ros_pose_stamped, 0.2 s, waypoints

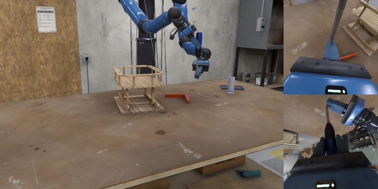R 724 78 309, 24 58 -78, -93 37 0, 36. L 712 87 140, 67 -56 -49, -64 -77 0, 1. Base. Camera 1982 -561 406, -94 23 -26, 24 97 0
right_pose: {position: {x: 0.7242, y: 0.0778, z: 0.3091}, orientation: {x: -0.529, y: 0.781, z: 0.185, w: 0.276}}
right_gripper: {position: 0.0363}
left_pose: {position: {x: 0.7116, y: 0.0873, z: 0.1400}, orientation: {x: 0.811, y: -0.292, z: 0.477, w: 0.172}}
left_gripper: {position: 0.0014}
base: {forward: 0.0000, left: 0.0000, turn_left: 0.000}

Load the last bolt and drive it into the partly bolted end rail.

right_pose: {position: {x: 0.7235, y: 0.0780, z: 0.3078}, orientation: {x: -0.529, y: 0.781, z: 0.185, w: 0.276}}
right_gripper: {position: 0.0003}
left_pose: {position: {x: 0.7115, y: 0.0873, z: 0.1412}, orientation: {x: 0.809, y: -0.292, z: 0.480, w: 0.173}}
left_gripper: {position: 0.0000}
base: {forward: 0.0001, left: 0.0000, turn_left: 0.000}
